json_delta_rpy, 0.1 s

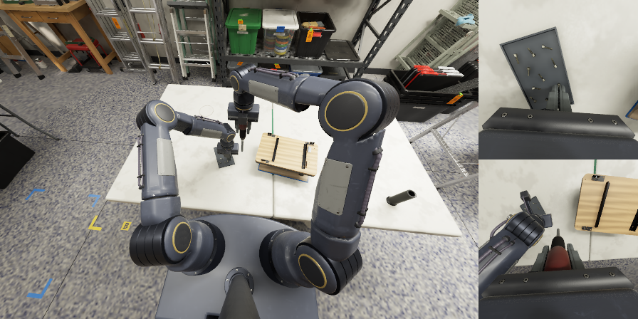R 491 35 299, 0 0 -100, -1 -100 0, 35. L 525 113 15, 0 0 -100, 4 -100 0, 2. Base. Camera 42 7 798, 52 5 -85, 10 -100 0

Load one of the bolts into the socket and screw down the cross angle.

{"right": {"grip": 0.00}, "left": {"position": {"x": -0.1, "y": -0.8, "z": 3.0}, "rotation": {"roll": -0.1, "pitch": 0.3, "yaw": 0.2}, "grip": 0.00}}
